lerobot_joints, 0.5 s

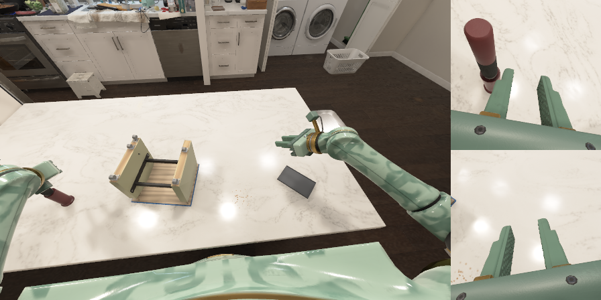R joints 13 53 -23 111 69 -51 8, 496 -267 209, 64 43 -64, 57 -83 1, 30. L joints -3 38 15 108 32 -83 66, 438 561 205, 55 50 -67, 67 -75 -1, 30. Torso joints 411. Base. Camera 117 -8 680, 60 -6 -79, -11 -99 0
{"right_j1.pos": 13.0, "right_j2.pos": 52.9, "right_j3.pos": -23.0, "right_j4.pos": 111.3, "right_j5.pos": 69.3, "right_j6.pos": -50.7, "right_j7.pos": 7.8, "right_grip.pos": 27, "left_j1.pos": -3.5, "left_j2.pos": 37.8, "left_j3.pos": 14.9, "left_j4.pos": 108.3, "left_j5.pos": 32.2, "left_j6.pos": -83.0, "left_j7.pos": 66.4, "left_grip.pos": 27, "t1.pos": 410.8, "forward.pos": 0.0, "left.pos": 0.0, "turn_left.pos": 0.0}

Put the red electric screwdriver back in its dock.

{"right_j1.pos": 13.0, "right_j2.pos": 52.8, "right_j3.pos": -23.0, "right_j4.pos": 111.2, "right_j5.pos": 69.2, "right_j6.pos": -50.7, "right_j7.pos": 7.8, "right_grip.pos": 27, "left_j1.pos": -1.9, "left_j2.pos": 53.7, "left_j3.pos": 13.0, "left_j4.pos": 111.4, "left_j5.pos": 60.9, "left_j6.pos": -72.0, "left_j7.pos": 41.3, "left_grip.pos": 27, "t1.pos": 411.2, "forward.pos": 0.0, "left.pos": 0.0, "turn_left.pos": 0.0}
